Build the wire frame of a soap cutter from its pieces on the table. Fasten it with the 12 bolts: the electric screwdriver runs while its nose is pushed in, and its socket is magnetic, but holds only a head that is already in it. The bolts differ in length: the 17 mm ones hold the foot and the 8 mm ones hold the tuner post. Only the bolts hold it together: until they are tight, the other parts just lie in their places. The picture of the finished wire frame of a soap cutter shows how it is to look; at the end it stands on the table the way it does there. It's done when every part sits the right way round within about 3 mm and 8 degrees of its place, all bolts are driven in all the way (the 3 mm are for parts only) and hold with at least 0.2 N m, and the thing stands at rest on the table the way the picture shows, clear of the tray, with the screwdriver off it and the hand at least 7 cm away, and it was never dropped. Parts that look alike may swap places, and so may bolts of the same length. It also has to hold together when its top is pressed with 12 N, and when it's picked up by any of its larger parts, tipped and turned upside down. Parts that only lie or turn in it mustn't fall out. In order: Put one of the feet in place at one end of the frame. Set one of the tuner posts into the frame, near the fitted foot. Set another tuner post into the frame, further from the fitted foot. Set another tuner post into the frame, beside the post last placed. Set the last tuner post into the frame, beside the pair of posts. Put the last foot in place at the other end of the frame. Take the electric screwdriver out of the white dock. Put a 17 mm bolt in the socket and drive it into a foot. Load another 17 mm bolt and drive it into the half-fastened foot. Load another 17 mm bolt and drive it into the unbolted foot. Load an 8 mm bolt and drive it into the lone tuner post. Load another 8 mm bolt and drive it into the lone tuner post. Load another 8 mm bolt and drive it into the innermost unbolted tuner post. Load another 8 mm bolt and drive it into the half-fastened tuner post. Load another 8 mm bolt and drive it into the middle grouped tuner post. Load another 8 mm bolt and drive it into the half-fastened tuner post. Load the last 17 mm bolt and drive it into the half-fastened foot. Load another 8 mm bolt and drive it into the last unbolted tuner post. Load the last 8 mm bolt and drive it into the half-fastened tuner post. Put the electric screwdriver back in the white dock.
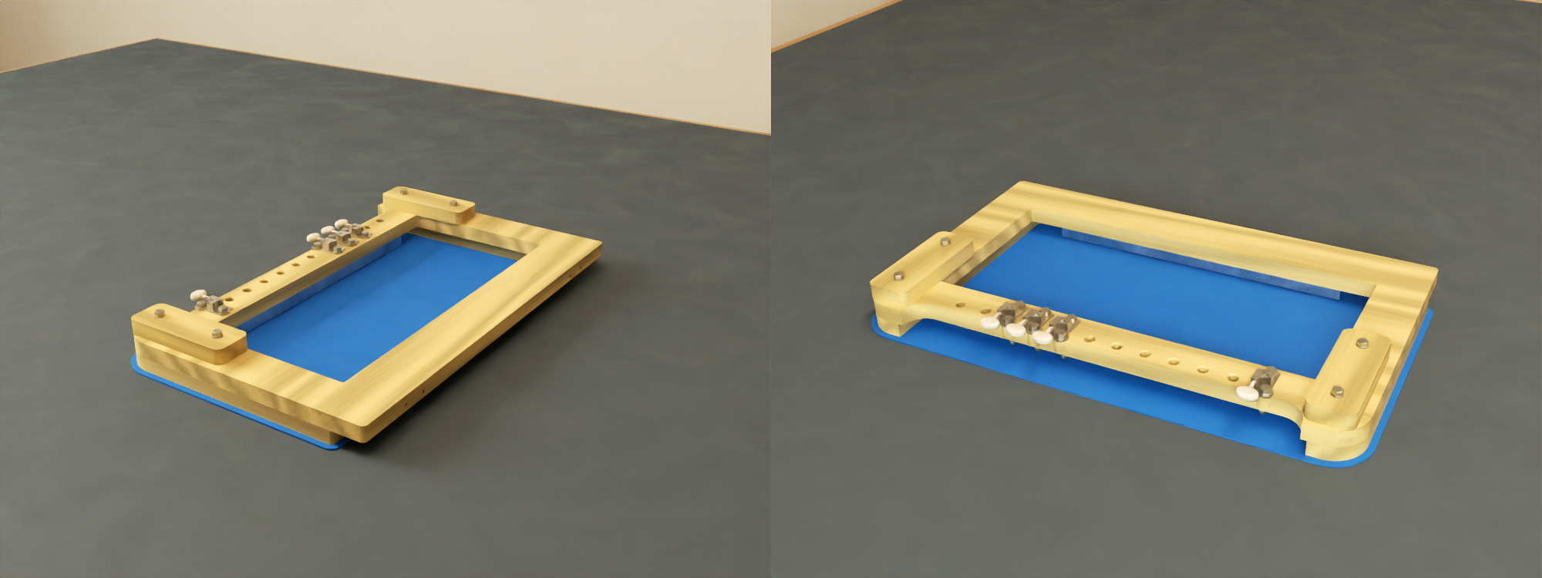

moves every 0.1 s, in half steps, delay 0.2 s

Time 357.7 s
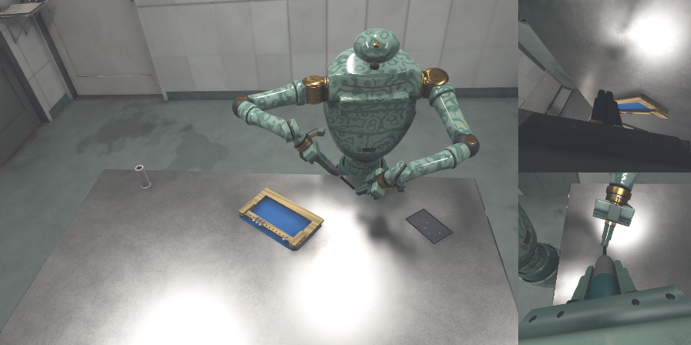C541 R538764549566574487501483402036e457728612 L565796544440571535465516408002e664756555

hold
R502498502 L500498502
R502500502
hold
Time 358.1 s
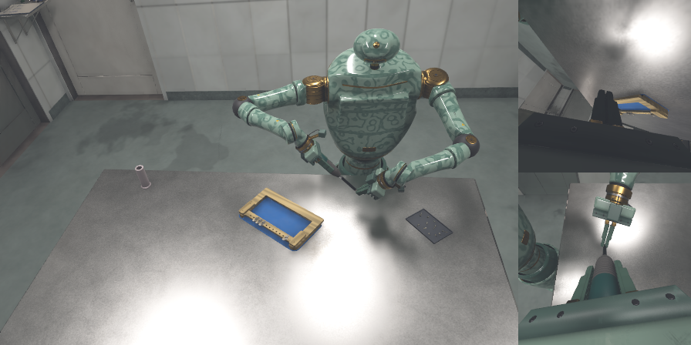C541 R539765549566574487501483402036e457728611 L565795544440571535465516408002e664756555

R502498500
hold
hold
hold
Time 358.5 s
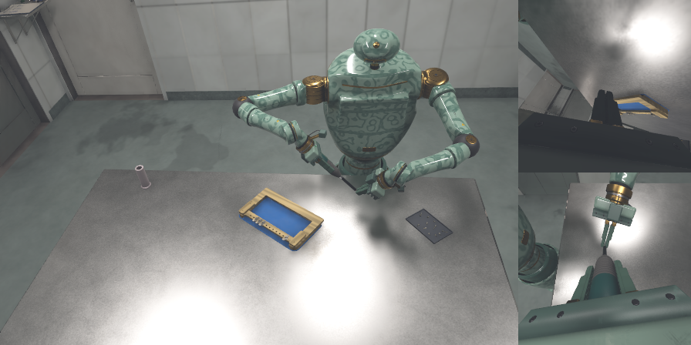C541 R540765549566574487501483401036e457729611 L565795544440571535465516408002e664756555

hold
Re500528498
hold
R500500502
hold
R502500502
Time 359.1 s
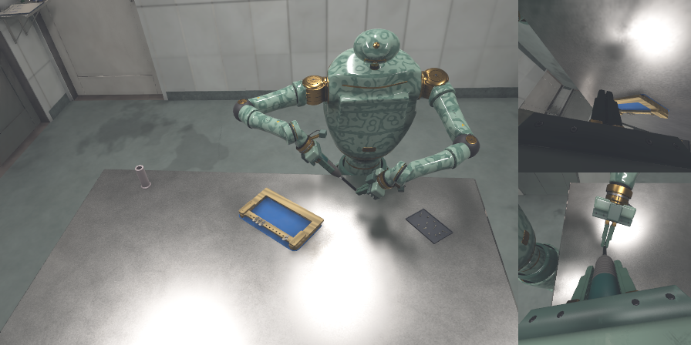C541 R540765549566574488501483401036e457732611 L565796544440571535465516408002e664756555

R504500501
hold
R502498502
hold
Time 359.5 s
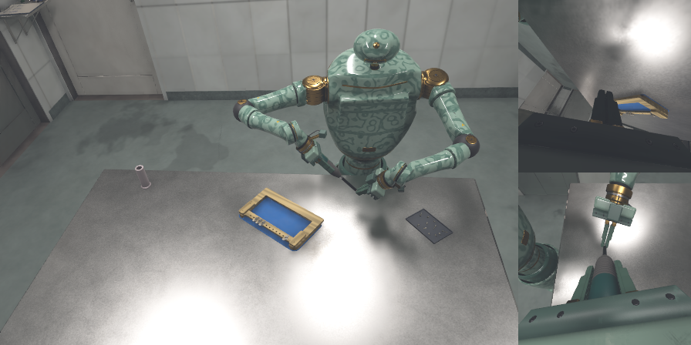C541 R540766549566574487501483401036e457732611 L565796544440572535465516408002e664756555

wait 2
R502498500
hold
Re503518496
hold
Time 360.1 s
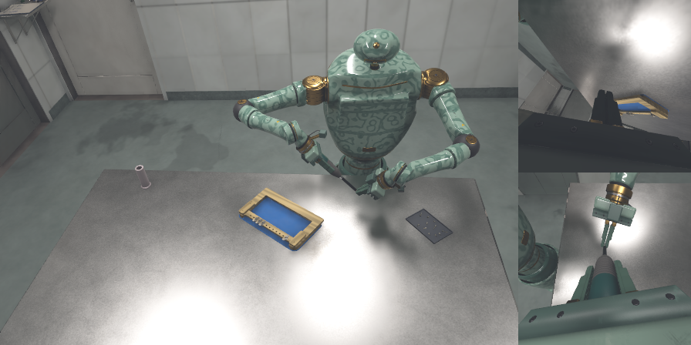C541 R540765549566574487501483402036e457732611 L565796544440572535465516408002e664756555

hold
hold
hold
hold
